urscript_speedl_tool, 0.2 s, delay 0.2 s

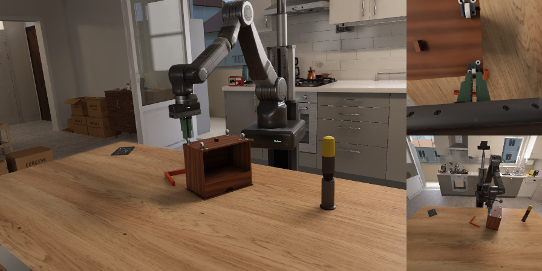R -81 289 1248, 1 100 0, -85 1 -52, 6. Base. Camera 503, -2 23 97, 100 7 0

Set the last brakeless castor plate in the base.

speedl(in_tool([0.000, 0.000, 0.000, 0.00, 0.00, 0.00]), a=5)
rq_move(206)
set_base([0.000, 0.000, 0.00])
